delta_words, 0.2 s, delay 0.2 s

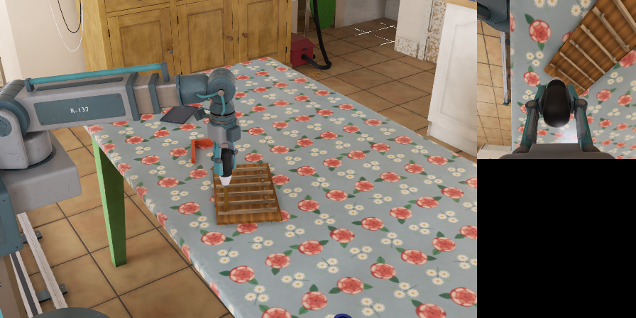R -49 750 1275, 1 100 0, 69 -1 72, 36. Base. Camera 914, -1 50 87, 100 2 0

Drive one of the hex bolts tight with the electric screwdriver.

R down 10 tipaway 0 close 16
